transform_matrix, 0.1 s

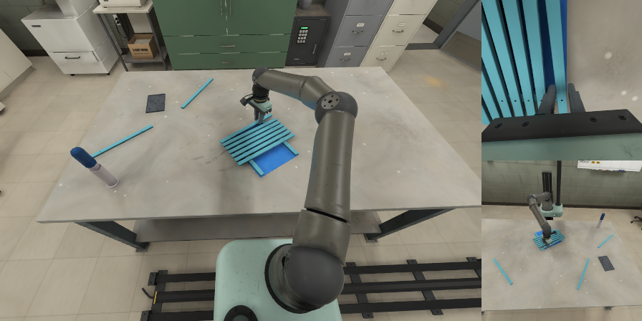R 700 47 30, 1 -2 -100, 80 60 -1, 21. Base. Camera 5 149 670, 57 -1 -82, -2 -100 0
matrix: -0.598 0.802 0.006 0.700 0.801 0.598 -0.024 0.047 -0.023 -0.009 -1.000 0.030; gripper: 0.021
base: 0.000 0.000 0.000

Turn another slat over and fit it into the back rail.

matrix: -0.598 0.801 -0.015 0.701 0.801 0.598 -0.037 0.047 -0.021 -0.035 -0.999 0.030; gripper: 0.031
